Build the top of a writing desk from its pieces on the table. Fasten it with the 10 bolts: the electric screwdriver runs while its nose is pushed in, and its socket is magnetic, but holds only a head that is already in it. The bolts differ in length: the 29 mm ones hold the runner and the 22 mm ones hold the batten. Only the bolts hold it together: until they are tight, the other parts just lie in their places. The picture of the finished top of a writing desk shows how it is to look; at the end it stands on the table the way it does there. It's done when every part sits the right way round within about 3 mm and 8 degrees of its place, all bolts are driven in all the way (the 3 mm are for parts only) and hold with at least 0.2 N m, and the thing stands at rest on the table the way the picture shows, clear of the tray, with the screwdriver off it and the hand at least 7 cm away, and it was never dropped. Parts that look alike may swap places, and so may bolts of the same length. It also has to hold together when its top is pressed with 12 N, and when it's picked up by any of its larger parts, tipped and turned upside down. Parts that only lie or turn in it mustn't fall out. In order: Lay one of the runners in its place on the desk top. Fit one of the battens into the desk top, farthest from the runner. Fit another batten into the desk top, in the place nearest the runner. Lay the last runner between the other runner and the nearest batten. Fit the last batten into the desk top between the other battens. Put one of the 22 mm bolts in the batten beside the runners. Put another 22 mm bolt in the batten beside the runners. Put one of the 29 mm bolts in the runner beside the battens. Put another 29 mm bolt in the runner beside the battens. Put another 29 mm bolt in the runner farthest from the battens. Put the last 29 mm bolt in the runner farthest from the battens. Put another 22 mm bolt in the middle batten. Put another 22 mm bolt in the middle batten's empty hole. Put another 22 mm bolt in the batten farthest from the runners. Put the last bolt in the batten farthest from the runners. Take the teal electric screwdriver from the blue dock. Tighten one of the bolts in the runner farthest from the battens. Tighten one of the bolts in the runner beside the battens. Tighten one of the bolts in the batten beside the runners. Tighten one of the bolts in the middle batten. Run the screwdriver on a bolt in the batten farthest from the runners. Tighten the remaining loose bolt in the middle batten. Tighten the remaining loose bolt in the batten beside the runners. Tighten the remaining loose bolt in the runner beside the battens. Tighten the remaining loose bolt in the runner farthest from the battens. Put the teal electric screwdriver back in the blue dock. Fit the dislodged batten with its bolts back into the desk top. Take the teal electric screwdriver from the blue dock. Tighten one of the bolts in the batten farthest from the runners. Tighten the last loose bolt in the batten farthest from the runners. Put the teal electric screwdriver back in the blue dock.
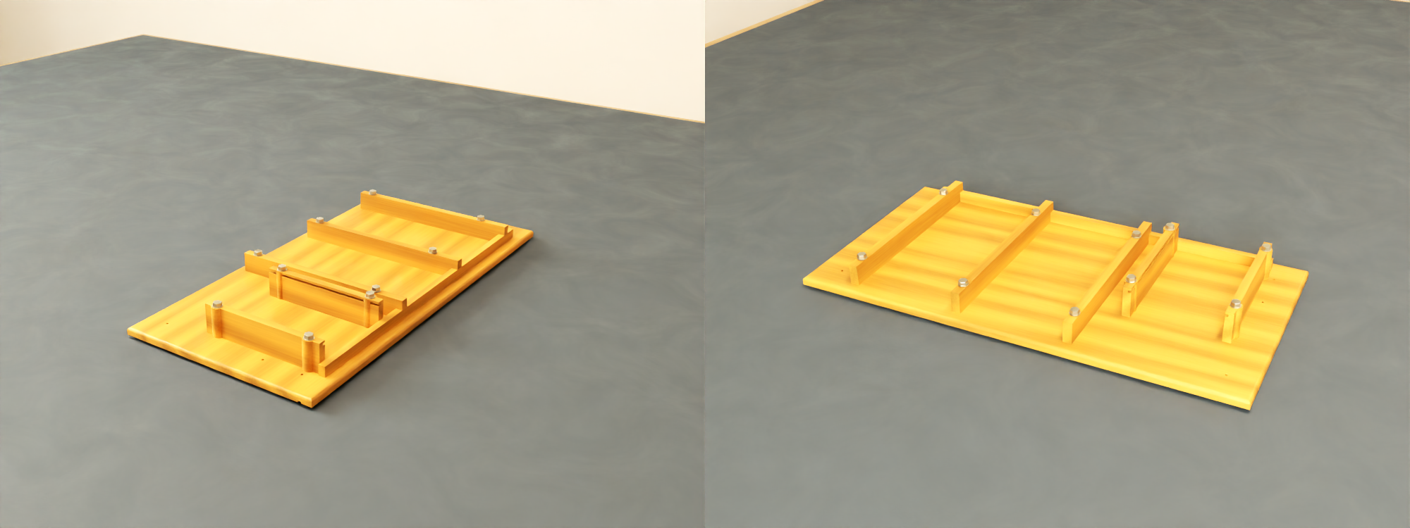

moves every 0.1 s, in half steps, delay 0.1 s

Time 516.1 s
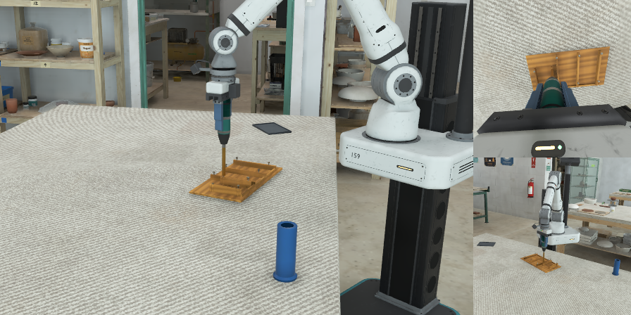C517 R489606642500600499542501591035e561487656

R500508500
hold
hold
R500508500
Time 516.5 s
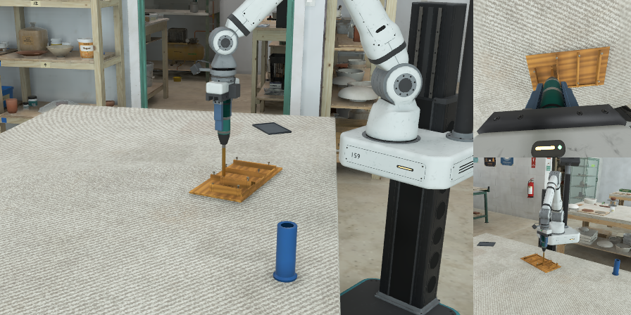C517 R489606642500600499542501591035e561487656

hold
R500508500500502500500
hold
hold
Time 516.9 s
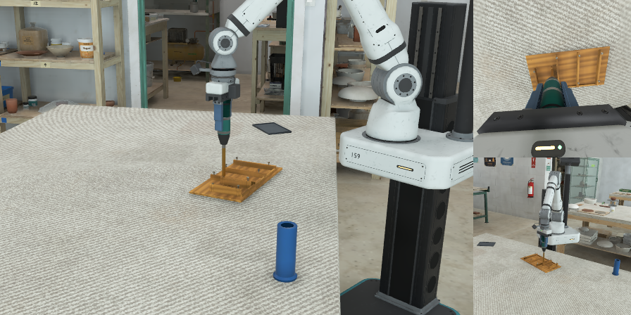C517 R489606642500600499543501590035e561487656

hold
R501508502
hold
R500508500
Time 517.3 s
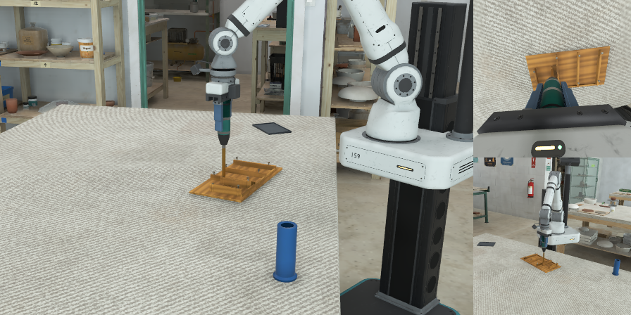C517 R489607642500600499543501590035e560487656

hold
hold
hold
R501508502500502500500
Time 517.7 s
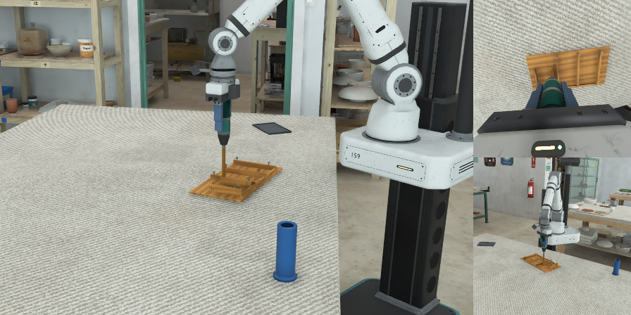C517 R489607642500600499543501590035e560487656

hold
R500508500
hold
hold
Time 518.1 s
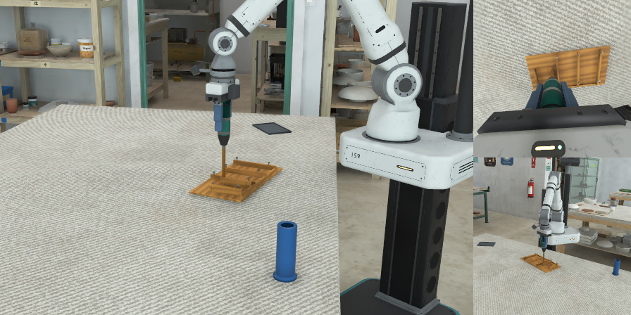C517 R489607642500600499544501590035e560488656

hold
R501508502
hold
R500498500
